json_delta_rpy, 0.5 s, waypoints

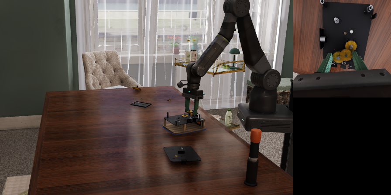R 461 116 848, 4 12 -99, 64 -77 -7, 53. Base. Camera 584 1818 1403, 6 -96 -27, -100 -7 1

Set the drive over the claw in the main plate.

{"arm": {"position": {"x": 0.5, "y": 0.4, "z": -6.1}, "rotation": {"roll": 0.2, "pitch": -0.1, "yaw": 0.7}, "grip": 0.39}, "base": {"forward": 0.0, "left": -0.1, "turn_left": 0.0}}
